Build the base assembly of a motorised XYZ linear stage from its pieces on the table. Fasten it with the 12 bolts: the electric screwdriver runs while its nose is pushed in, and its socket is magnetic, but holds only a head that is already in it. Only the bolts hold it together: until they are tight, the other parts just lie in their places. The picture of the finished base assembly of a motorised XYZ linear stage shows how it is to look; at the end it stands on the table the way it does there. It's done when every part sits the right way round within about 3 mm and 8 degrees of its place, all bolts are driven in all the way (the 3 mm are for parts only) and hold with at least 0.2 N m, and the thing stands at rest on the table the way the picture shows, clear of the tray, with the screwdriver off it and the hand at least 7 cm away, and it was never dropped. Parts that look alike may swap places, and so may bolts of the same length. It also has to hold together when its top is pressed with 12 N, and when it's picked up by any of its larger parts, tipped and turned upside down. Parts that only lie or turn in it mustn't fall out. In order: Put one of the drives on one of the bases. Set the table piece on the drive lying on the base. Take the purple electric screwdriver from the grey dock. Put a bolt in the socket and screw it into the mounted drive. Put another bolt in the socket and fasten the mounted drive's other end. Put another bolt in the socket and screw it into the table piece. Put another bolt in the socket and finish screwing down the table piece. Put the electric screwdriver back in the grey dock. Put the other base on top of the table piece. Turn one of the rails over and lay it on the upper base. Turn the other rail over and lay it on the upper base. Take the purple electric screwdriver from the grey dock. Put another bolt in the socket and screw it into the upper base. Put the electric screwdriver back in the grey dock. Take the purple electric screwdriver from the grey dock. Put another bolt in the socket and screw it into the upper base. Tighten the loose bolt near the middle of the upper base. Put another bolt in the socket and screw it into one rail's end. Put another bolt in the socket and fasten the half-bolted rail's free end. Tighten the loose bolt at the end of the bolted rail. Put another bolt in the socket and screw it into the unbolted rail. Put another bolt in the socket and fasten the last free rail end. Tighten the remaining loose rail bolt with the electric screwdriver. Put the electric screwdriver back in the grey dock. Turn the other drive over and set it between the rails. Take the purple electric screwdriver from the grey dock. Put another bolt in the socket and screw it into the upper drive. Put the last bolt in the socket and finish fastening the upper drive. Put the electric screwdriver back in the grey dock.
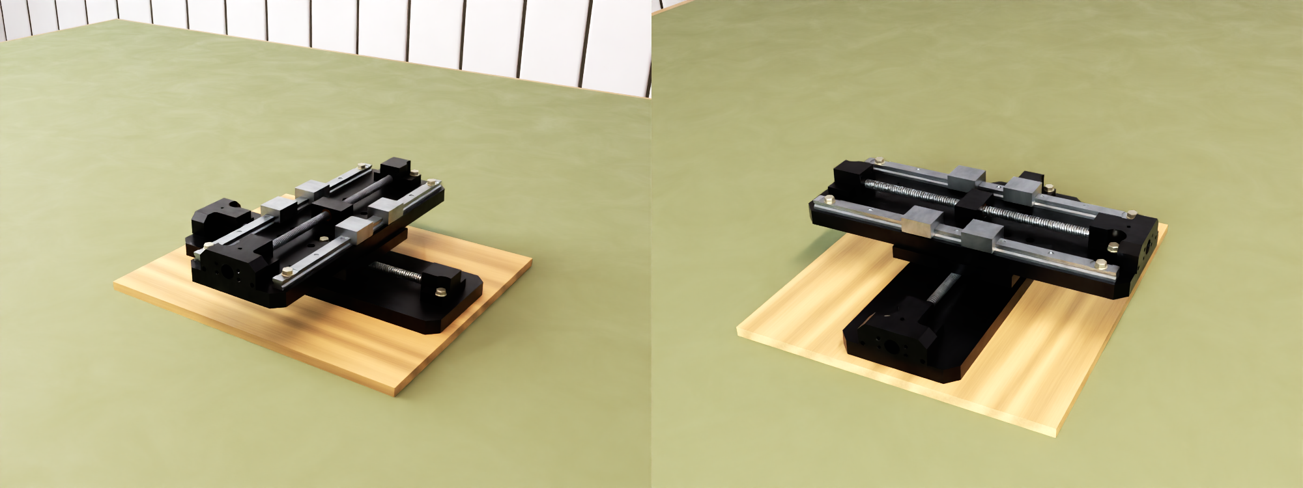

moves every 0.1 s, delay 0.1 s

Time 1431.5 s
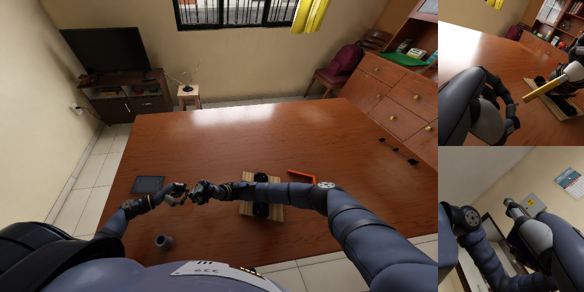C550 R480612284455470416441439553000t564598577i521533576m505530568r489528563l473536569e576602288 L465653307591538486477521405000t518459606i519447607m506455563r490458556l478458551e402618219 E509550

L501501499506490496500
L501500499505491497500
L500500499505492497500
L500500499505492497500
L500500499505492497500
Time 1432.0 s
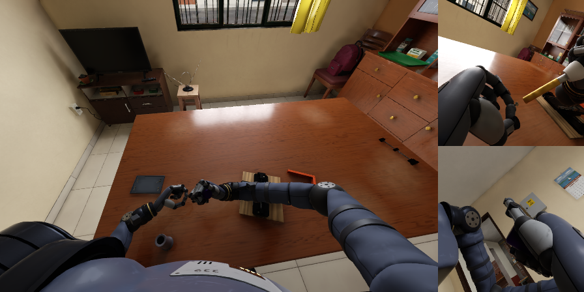C550 R480612284455470416441439553000t564598577i521533576m505530568r489528563l473536569e576602288 L465653308594533504493531405000t518459605i519447607m506455563r490458556l478458551e414620210 E509550

L500500499504493498500e514500491
L500500499503494498500e507499494
L500501500503495498500e504499496
L500501500502497498500
hold
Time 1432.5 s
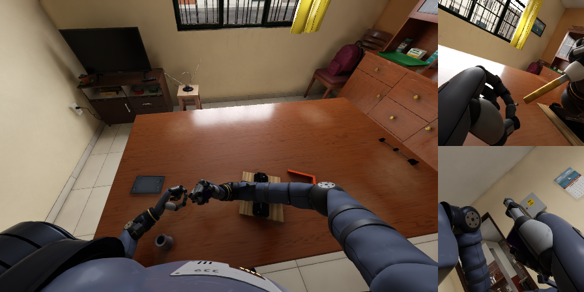C550 R480612284455470416441439553000t564598577i521533576m505530568r489528563l473536569e576602288 L465653308594529518506538408000t518459605i519447607m506455563r490458556l478458551e421620205 E509550

hold
hold
Li501506496
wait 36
Lt499496498
hold
hold
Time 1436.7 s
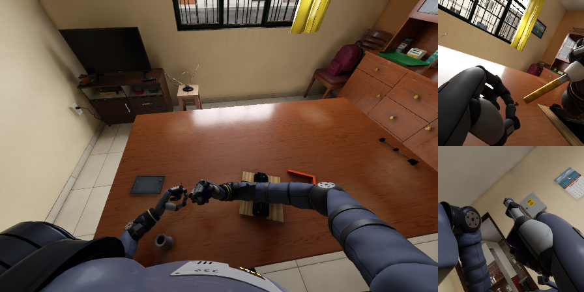C550 R480612284455470416441439553000t564598577i521533576m505530568r489528563l473536569e576602288 L465653308594528519507539408000t518459606i519447607m506455563r490458556l478458551e421620205 E509550

Lt500496498
hold
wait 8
L501500500501500499500
L503501500501501496500e498502505
L504500500502503494500
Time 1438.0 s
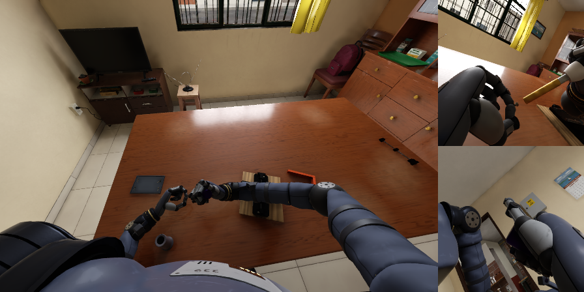C550 R480612284455470416441439553000t564598577i521533576m505530568r489528563l473536569e576602288 L466653308595526519508539408000t518459605i519447607m506455563r490458556l478458551e422621206 E509550

L503499499503504494500e495504510
L502497499503504494500
L502497499503504495500
L501498499503503496500
L501498500502502497500
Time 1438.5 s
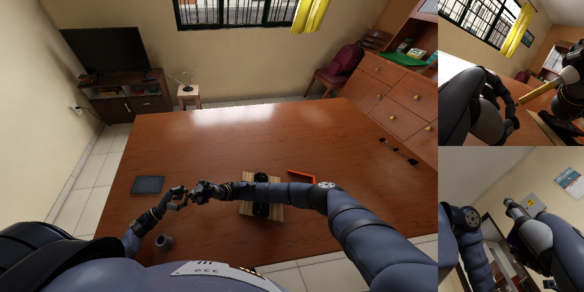C550 R480612284455470416441439553000t564598577i521533576m505530568r489528563l473536569e576602288 L467652307598516514506543410000t518459605i519447607m506455563r490458556l478458551e420622210 E509550

L501498500501501498500
L502498499
L501498499
hold
L501499500
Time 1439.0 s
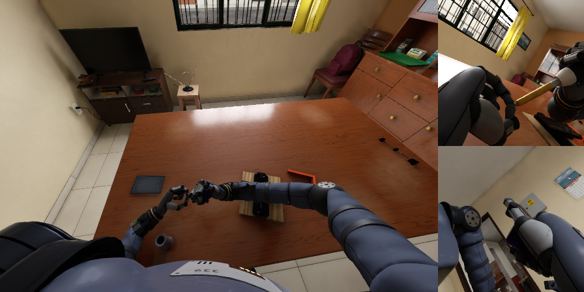C550 R480611284455470416441439553000t564598577i521533576m505530568r489528563l473536569e576602288 L468651307598513513506544411000t518459605i519447607m506455563r490458556l478458551e421623211 E509550

hold
L501500501
hold
L501500500499500501500
L500499499498498503500
